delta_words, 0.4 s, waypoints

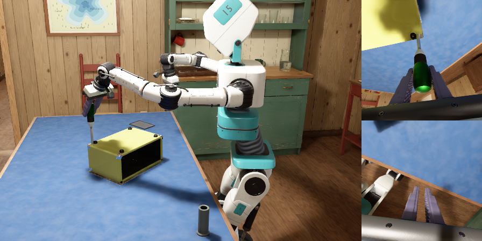R -28 593 2014, 16 98 7, -43 0 90, 15. L -417 525 1621, -43 83 36, -64 0 -77, 38. Base. Camera 829, 0 33 95, 100 -1 0

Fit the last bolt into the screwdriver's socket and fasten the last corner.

R right 0 L down 5 tipright 1 close 37 B500500500
